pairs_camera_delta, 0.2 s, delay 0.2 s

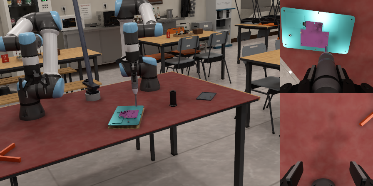R -517 1 1582, 6 95 30, -86 20 -47, 81. L -31 -86 1761, 7 95 29, -1 -29 96, 36. Camera 1427, -6 -95 -30

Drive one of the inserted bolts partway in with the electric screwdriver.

R: position x=+0 y=+0 z=+0 | L: position x=+1 y=+7 z=+1 grip=-10
